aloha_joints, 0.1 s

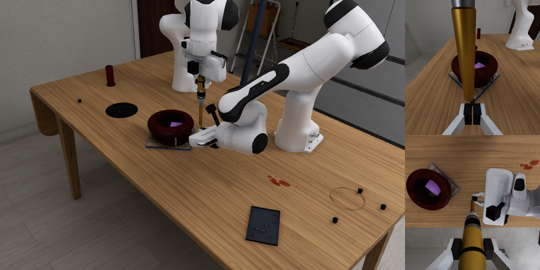R joints 56 24 0 86 0 70 56, 442 203 328, 1 0 -100, 0 100 0, 29. L joints -79 44 70 151 52 41 33, 439 216 138, 0 -96 -29, -100 0 0, 2. Camera 1236 1090 859, -57 -63 -53, -75 66 3
[-1.380, 0.768, 1.229, 2.640, 0.903, 0.714, 0.568, 0.02, 0.977, 0.415, -0.001, 1.509, 0.001, 1.217, 0.974, 0.37]

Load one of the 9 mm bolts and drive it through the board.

[-1.383, 0.766, 1.233, 2.640, 0.903, 0.716, 0.569, 0.00, 0.980, 0.414, 0.000, 1.517, -0.001, 1.217, 0.975, 0.00]
